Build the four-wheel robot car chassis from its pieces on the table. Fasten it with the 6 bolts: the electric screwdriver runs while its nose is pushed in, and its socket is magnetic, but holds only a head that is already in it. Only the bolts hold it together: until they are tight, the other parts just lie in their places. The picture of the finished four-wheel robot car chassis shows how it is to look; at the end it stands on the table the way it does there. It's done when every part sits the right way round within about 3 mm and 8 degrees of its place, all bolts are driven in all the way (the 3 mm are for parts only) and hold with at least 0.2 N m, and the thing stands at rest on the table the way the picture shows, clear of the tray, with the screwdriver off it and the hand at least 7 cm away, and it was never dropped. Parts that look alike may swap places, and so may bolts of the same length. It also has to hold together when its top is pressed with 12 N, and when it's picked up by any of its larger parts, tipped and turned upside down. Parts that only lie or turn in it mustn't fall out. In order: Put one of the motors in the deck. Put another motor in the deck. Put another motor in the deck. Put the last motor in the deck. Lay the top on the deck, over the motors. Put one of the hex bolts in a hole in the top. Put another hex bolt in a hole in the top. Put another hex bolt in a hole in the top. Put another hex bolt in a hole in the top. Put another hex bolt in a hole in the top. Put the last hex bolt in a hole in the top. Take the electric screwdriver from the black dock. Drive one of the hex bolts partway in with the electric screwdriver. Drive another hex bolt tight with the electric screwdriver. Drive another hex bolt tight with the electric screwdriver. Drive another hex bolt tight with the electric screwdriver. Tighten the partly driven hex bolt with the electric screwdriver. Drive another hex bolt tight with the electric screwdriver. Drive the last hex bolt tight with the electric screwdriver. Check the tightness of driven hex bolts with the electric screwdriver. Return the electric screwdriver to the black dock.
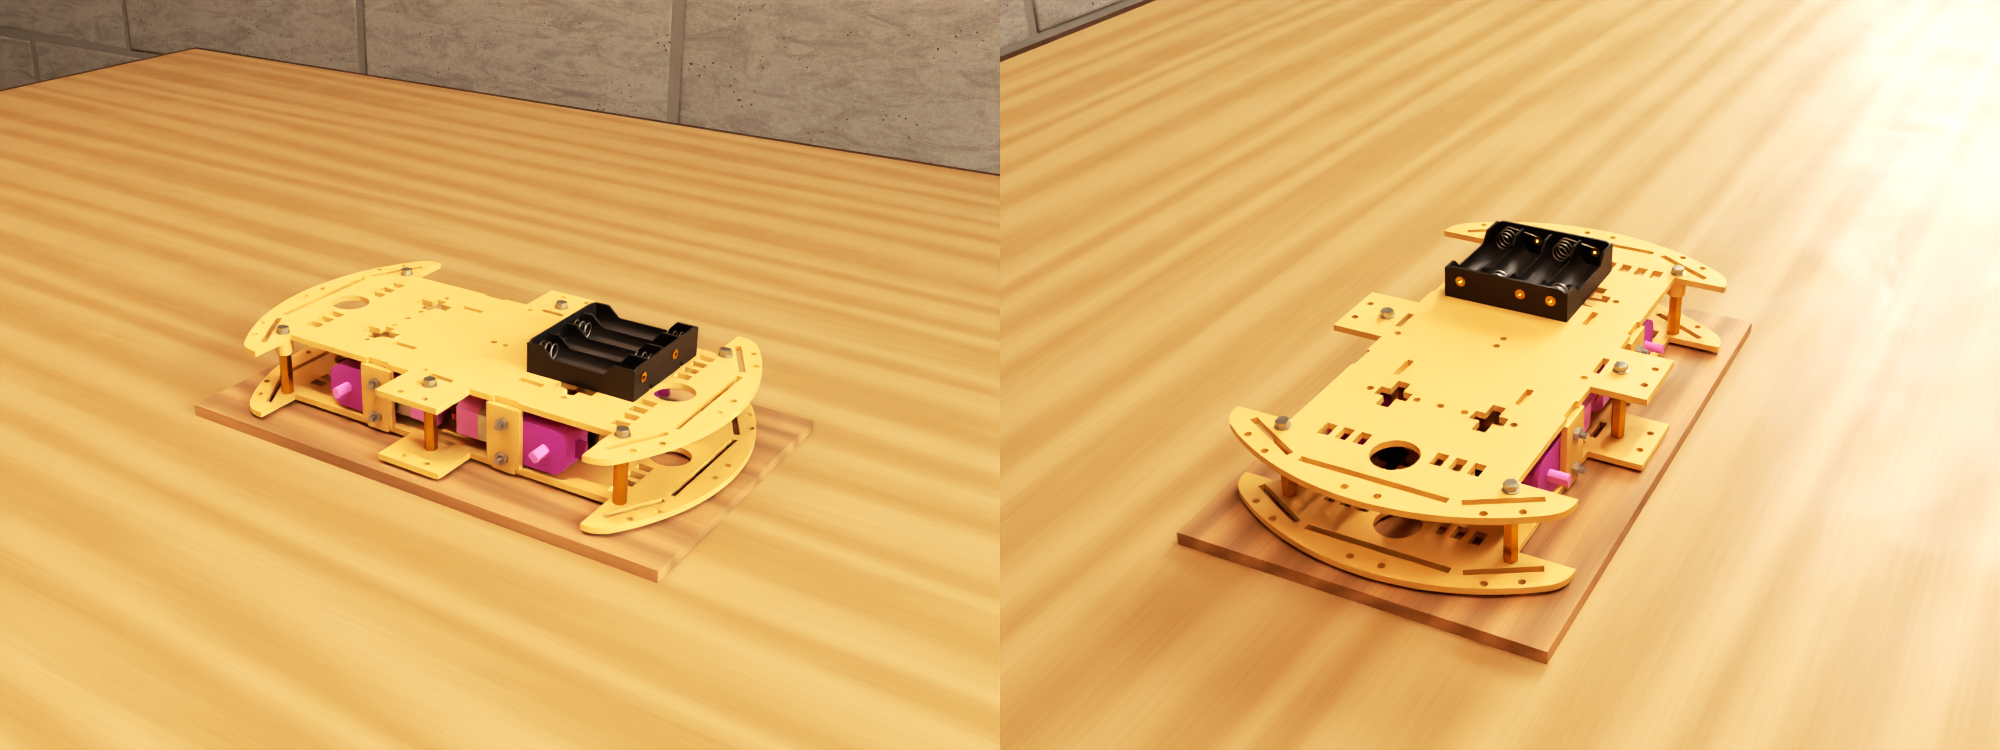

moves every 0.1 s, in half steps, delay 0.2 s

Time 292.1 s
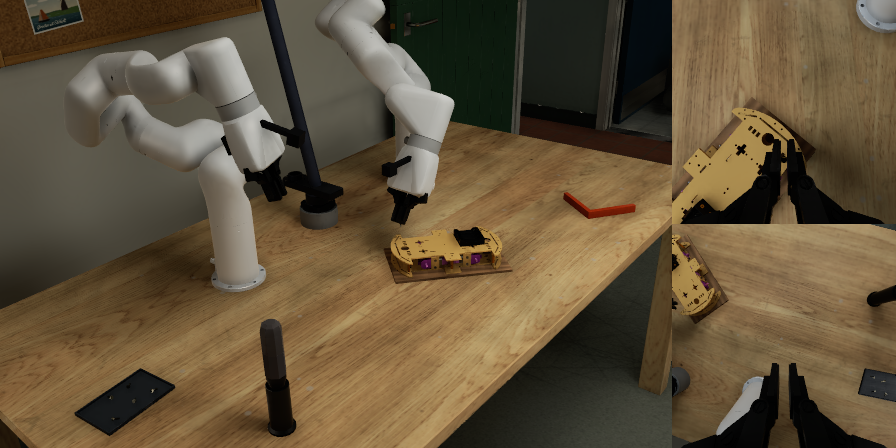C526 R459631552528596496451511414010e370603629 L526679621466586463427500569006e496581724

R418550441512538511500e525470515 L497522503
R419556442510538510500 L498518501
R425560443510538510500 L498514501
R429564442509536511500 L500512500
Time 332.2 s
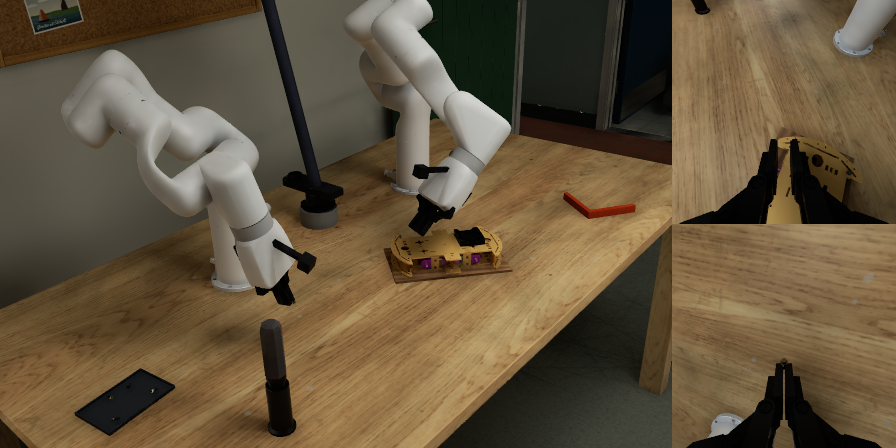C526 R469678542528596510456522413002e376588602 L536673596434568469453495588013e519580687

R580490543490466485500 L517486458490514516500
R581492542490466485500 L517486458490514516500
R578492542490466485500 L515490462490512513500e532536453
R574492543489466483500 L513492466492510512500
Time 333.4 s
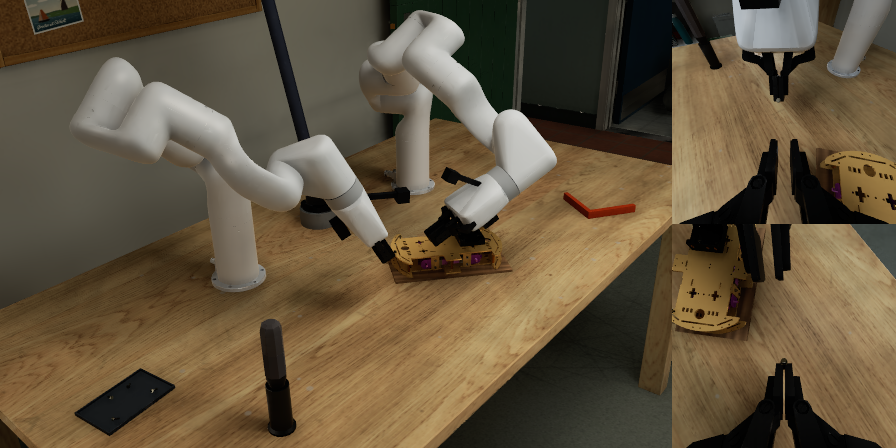C526 R519672569546588515527502404002e397582570 L540669576417550474470500595013e532593668

R529512513 L490504498
R518516506 L490504498
R510516500 L493504498
R506514501 L496502498
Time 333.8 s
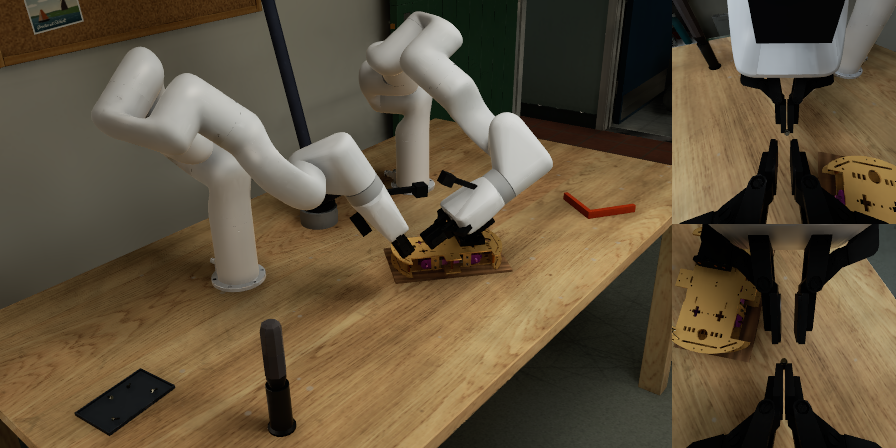C526 R527674573547587515530500404002e407578568 L538670576417550474470500595013e531593668

R504510499 L497502500
hold
hold
hold
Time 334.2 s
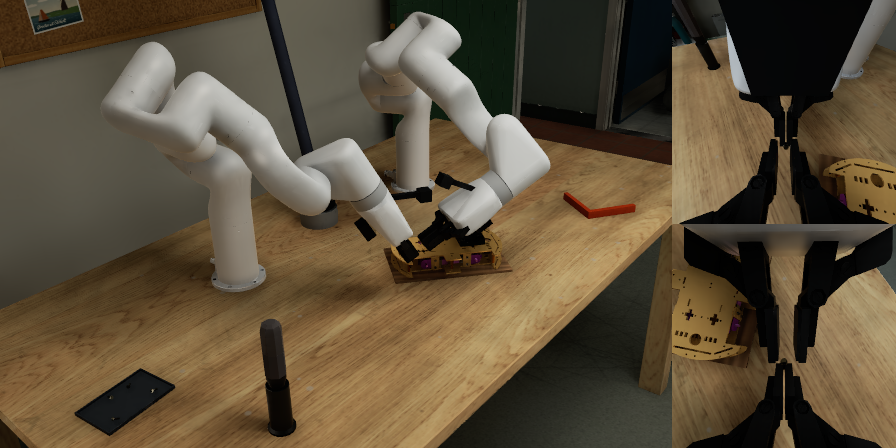C526 R528676573547587515529500404002e410577568 L538670575417550474470500595013e531594668

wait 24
L496502498
L489504496
L486506496
L487506497500502500500
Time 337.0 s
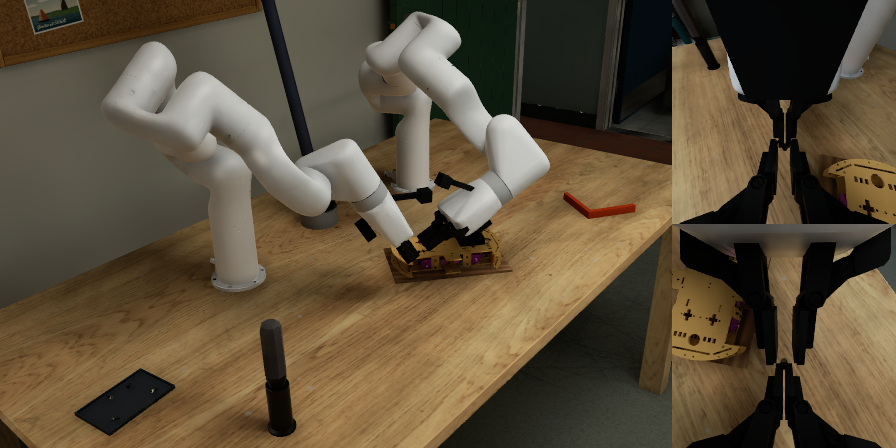C526 R528677573547587515529500404002e410577568 L537671575417550474470500595013e531594668

L493506498
L492504499
L494504499
hold
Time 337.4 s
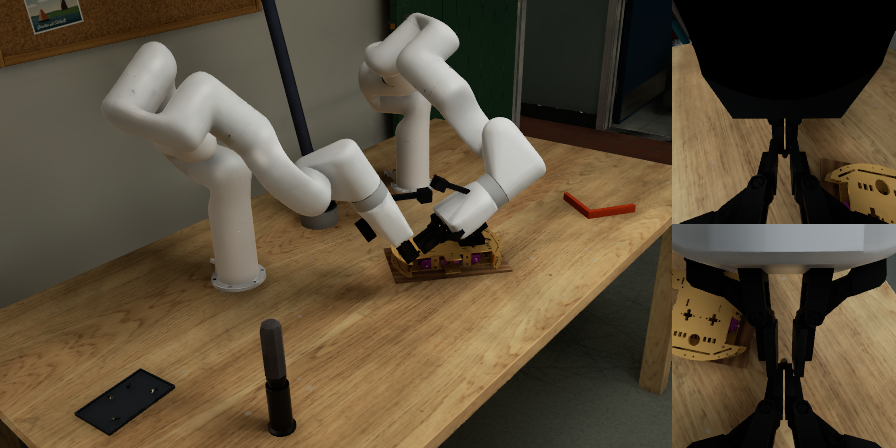C526 R528677573547587515529500404002e410577568 L535672575417550475471500596013e530594667

L499502498
L499502498500500500487
hold
hold
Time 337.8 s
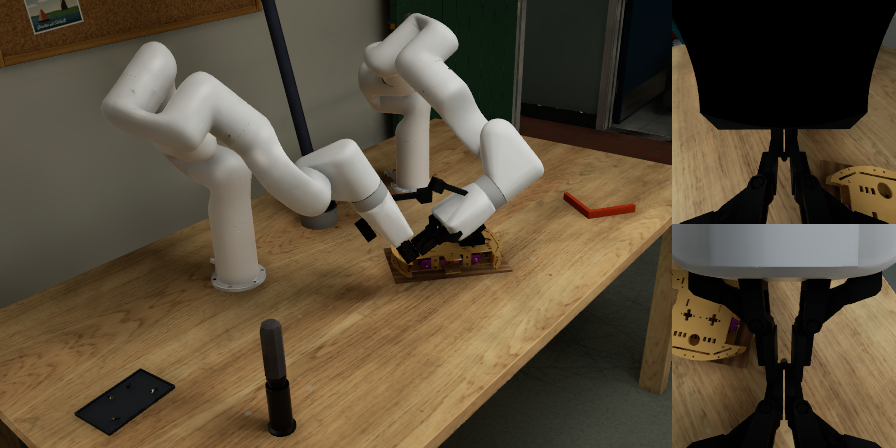C526 R528677573547587515529500404002e410577568 L534672574417550475471500596013e530594667

R501500502500498500500 L500500500
hold
hold
hold
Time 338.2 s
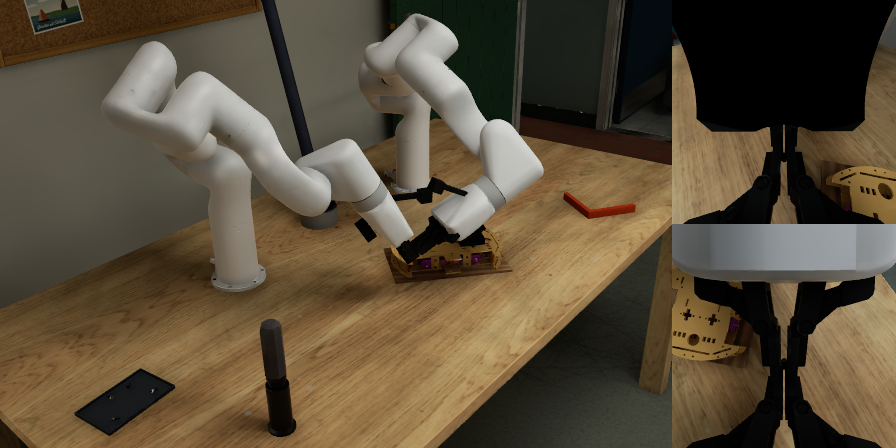C526 R528677573547587515530500405002e410577568 L534673575417550475471500596006e530594667

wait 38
R500500500500500500514
R500500500500500500504
R494492499
R485480494
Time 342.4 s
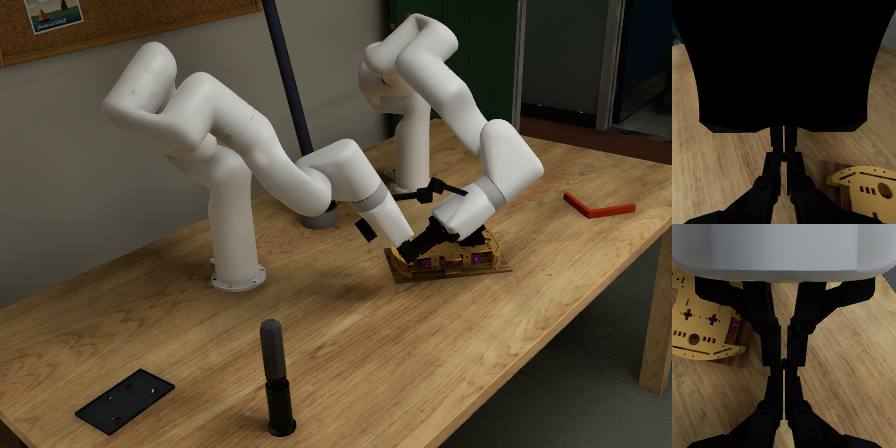C526 R528677573547587515530500405011e410577568 L534672574417550475471500596005e530594667

R471468487
R455464480
R438474468 L507498502e496504498
R419490455 L518492509
